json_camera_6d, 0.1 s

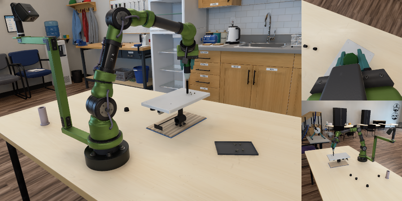R 178 -169 1153, 10 55 83, 99 -3 -10, 36. Camera 1258, -6 -95 -32
{"arm": {"position": [0.178, -0.169, 1.153], "rotation": [0.026, -0.837, 0.546, 0.994, -0.034, -0.100], "gripper": 0.036}}

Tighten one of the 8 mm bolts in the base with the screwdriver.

{"arm": {"position": [0.178, -0.160, 1.156], "rotation": [0.026, -0.836, 0.547, 0.995, -0.032, -0.097], "gripper": 0.026}}
